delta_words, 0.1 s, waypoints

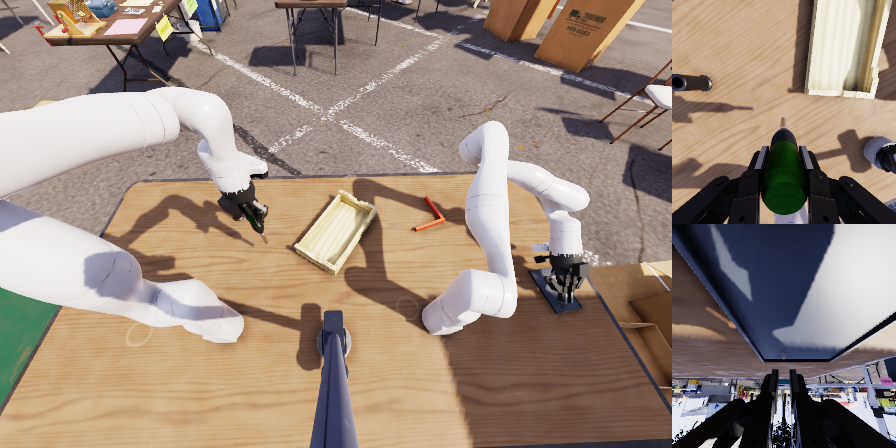R 736 768 225, 14 64 -75, 98 0 18, 12. L -230 547 378, 1 100 1, 88 -1 -48, 33. Camera 1573, 0 84 54, 100 0 0

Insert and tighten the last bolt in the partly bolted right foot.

R down 4 tipaway 0 L right 1 up 1 near 1 ccw 1 close 10
